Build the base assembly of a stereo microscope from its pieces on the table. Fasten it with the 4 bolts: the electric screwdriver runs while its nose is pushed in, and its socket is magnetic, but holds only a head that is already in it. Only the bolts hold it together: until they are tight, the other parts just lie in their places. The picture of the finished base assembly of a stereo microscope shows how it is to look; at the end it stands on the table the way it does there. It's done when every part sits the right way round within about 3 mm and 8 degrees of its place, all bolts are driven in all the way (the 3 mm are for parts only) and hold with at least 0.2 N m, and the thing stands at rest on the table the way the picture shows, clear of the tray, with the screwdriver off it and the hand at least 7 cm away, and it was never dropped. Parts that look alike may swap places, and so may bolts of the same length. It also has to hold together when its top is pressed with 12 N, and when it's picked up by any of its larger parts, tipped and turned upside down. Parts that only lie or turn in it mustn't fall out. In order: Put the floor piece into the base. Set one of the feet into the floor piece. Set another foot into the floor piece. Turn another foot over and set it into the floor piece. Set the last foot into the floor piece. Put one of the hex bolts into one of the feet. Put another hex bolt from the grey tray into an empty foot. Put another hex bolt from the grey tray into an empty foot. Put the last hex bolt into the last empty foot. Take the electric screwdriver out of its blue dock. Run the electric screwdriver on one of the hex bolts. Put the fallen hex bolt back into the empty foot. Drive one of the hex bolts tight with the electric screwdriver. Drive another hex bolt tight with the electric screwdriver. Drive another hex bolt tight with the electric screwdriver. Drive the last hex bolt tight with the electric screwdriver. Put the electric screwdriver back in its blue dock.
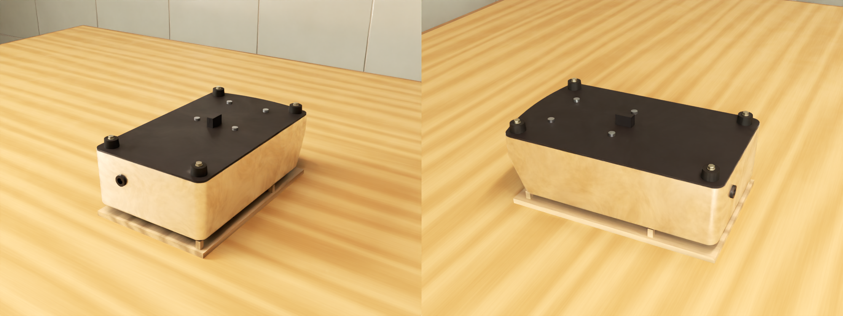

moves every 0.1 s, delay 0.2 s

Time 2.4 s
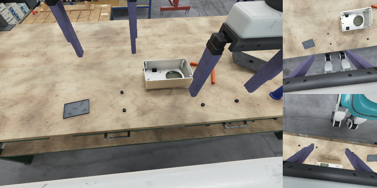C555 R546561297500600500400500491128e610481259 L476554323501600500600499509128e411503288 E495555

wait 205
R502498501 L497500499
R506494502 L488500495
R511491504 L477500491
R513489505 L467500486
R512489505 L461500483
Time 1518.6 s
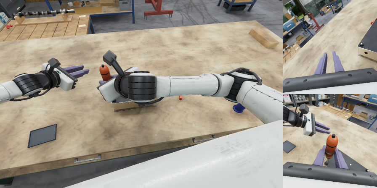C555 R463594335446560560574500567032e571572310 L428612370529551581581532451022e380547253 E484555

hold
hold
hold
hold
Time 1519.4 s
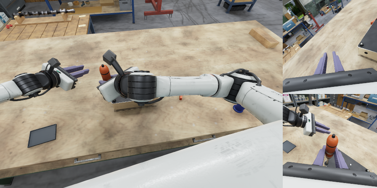C555 R463594335446560559574500567032e571572309 L428612370529551581581532450022e380546253 E484555

hold
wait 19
R500501500
R500504500
R500506500
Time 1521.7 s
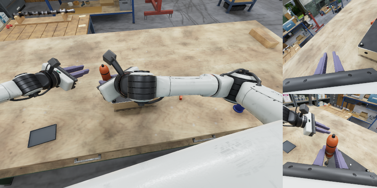C555 R463594335446560560574500567032e571572309 L428612370529551581581532450022e380546253 E484555

R500507500
R500506500
hold
R500506500
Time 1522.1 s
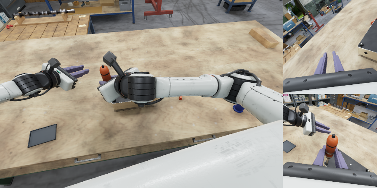C555 R463595335446560560574500567032e571572309 L428611370529551581581532451022e380546253 E484555

hold
hold
R500506501
hold
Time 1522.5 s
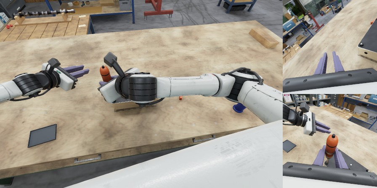C555 R463595335446560559573500568032e572571310 L428611370529551581581532451022e380546253 E484555

hold
R500506500
hold
hold
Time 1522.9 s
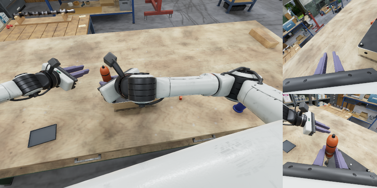C555 R463595335446560560574500567032e572571310 L428611370529551581581532451022e380546253 E484555

hold
hold
hold
Re501483509
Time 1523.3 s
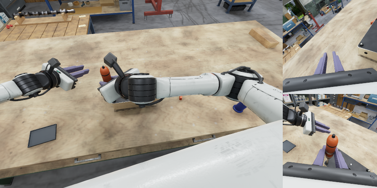C555 R463595335446560560574500567032e572570310 L428611370529551581581532451022e380546253 E484555

R500507500
hold
hold
hold
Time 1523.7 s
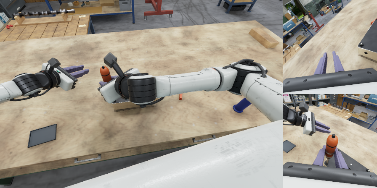C555 R463595335446559560574500567032e572566313 L428611370529551581581532451022e380546253 E484555

hold
hold
hold
hold
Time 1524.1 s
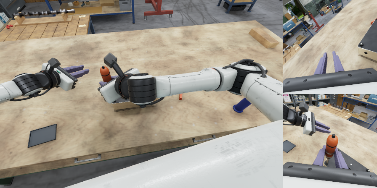C555 R463595335446559560574500567032e572566313 L428611370529551581581532451022e380546253 E484555

hold
hold
hold
hold
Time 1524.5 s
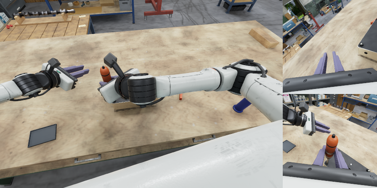C555 R463595335446559560574500567032e572566313 L428611370529551581581532451022e380546253 E484555

hold
hold
hold
hold
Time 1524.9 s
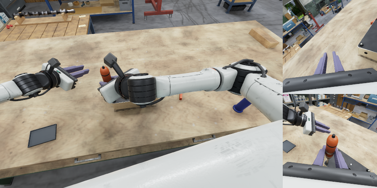C555 R463595335446559560574500567032e572566313 L428611370529551581581532451022e380546253 E484555

hold
hold
hold
hold
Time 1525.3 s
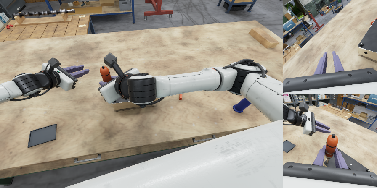C555 R463595335446559560574500567032e572566313 L428611370529551581581532451022e380546253 E484555

hold
hold
hold
hold
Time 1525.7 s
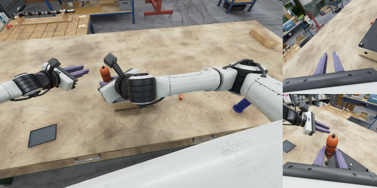C555 R463595335446559560574500567032e572566313 L428611370529551581581532451022e380546253 E484555

hold
hold
hold
hold
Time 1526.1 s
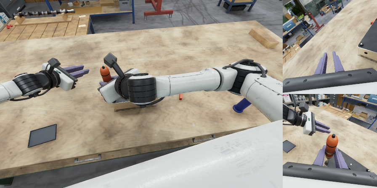C555 R463595335446559560574500567032e572566313 L428611370529551581581532451022e380546253 E484555

hold
hold
hold
hold
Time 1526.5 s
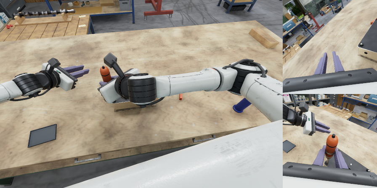C555 R463595335446559560574500567032e572566313 L428611370529551581581532451022e380546253 E484555

hold
hold
hold
hold
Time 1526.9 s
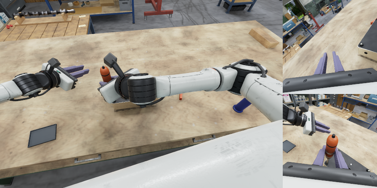C555 R463595335446559560574500567032e572566313 L428611370529551581581532451022e380546253 E484555

hold
hold
hold
hold
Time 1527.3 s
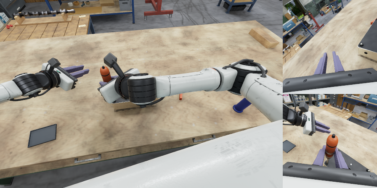C555 R463595335446559560574500567032e572566313 L428611370529551581581532451022e380546253 E484555

hold
hold
hold
hold
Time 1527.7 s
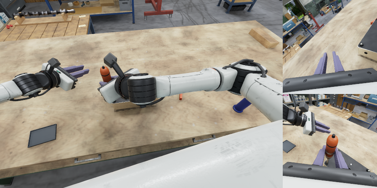C555 R463595335446559560574500567032e572566313 L428611370529551581581532451022e380546253 E484555

hold
hold
hold
hold
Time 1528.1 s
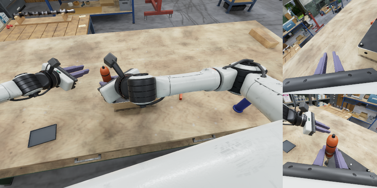C555 R463595335446559560574500567032e572566313 L428611370529551581581532451022e380546253 E484555

hold
hold
hold
hold
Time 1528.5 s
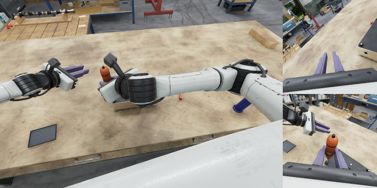C555 R463595335446559560574500567032e572566313 L428611370529551581581532451022e380546253 E484555

hold
hold
hold
hold
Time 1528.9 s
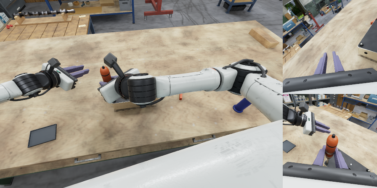C555 R463595335446559560574500567032e572566313 L428611370529551581581532451022e380546253 E484555

hold
hold
hold
hold
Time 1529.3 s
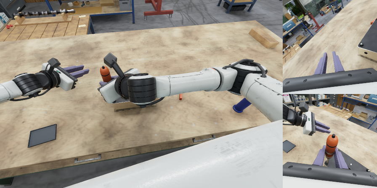C555 R463595335446559560574500567032e572566313 L428611370529551581581532451022e380546253 E484555

hold
hold
hold
hold
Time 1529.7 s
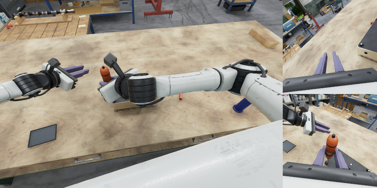C555 R463595335446559560574500567032e572566313 L428611370529551581581532451022e380546253 E484555

hold
hold
hold
hold
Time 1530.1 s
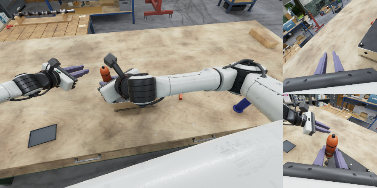C555 R463595335446559560574500567032e572566313 L428611370529551581581532451022e380546253 E484555

hold
hold
hold
hold
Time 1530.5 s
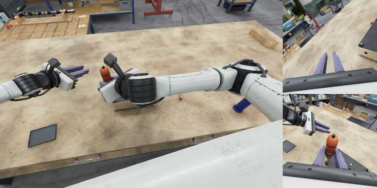C555 R463595335446559560574500567032e572566313 L428611370529551581581532451022e380546253 E484555

hold
hold
hold
hold
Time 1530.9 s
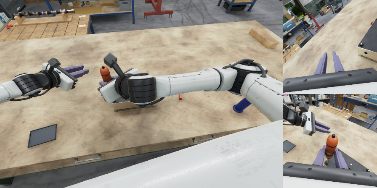C555 R463595335446559560574500567032e572566313 L428611370529551581581532451022e380546253 E484555

hold
hold
hold
hold
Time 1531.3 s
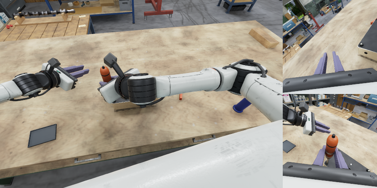C555 R463595335446559560574500567032e572566313 L428611370529551581581532451022e380546253 E484555

hold
hold
hold
hold
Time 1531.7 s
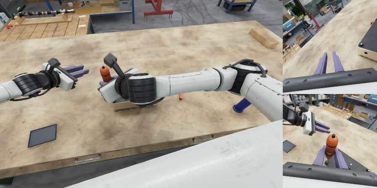C555 R463595335446559560574500567032e572566313 L428611370529551581581532451022e380546253 E484555

hold
hold
hold
hold
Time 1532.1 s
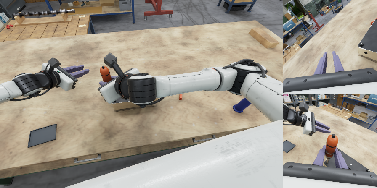C555 R463595335446559560574500567032e572566313 L428611370529551581581532451022e380546253 E484555

hold
hold
hold
hold
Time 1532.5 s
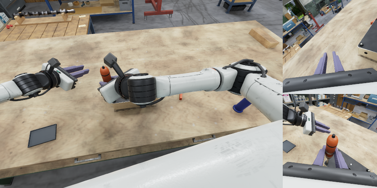C555 R463595335446559560574500567032e572566313 L428611370529551581581532451022e380546253 E484555

hold
hold
hold
hold
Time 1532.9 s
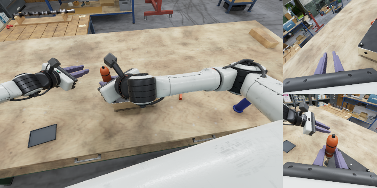C555 R463595335446559560574500567032e572566313 L428611370529551581581532451022e380546253 E484555

hold
hold
hold
hold
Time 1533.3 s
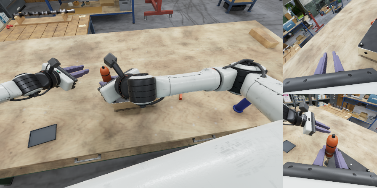C555 R463595335446559560574500567032e572566313 L428611370529551581581532451022e380546253 E484555

hold
hold
hold
R500504500
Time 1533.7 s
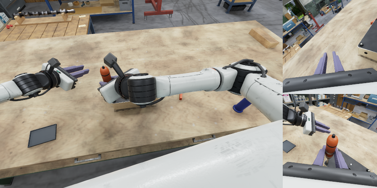C555 R463595335446559560574500567032e572566313 L428611370529551581581532451022e380546253 E484555

R500499500
R500494500
R500491500
R500484500
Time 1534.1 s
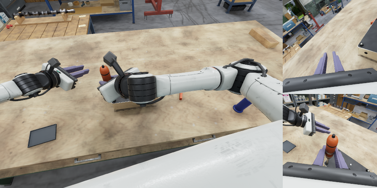C555 R463594335446560560574500567032e572565313 L428612370529551581581532450022e380546253 E484555

R500479499
R507482496500502500500
R517484493499506499500
R530488488498510499500e504494502
